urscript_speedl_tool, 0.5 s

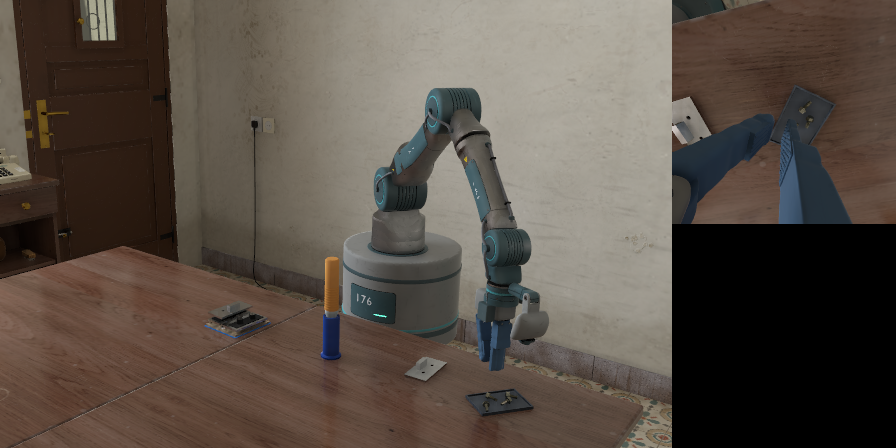R 339 673 1366, -3 100 -5, 41 -3 -91, 14. Base. Camera 1505, 0 27 96, 100 -1 0

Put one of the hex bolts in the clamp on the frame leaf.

speedl(in_tool([-0.017, 0.001, -0.006, -0.11, -0.06, -0.67]), a=5)
rq_move(214)
set_base([0.000, 0.000, 0.000])
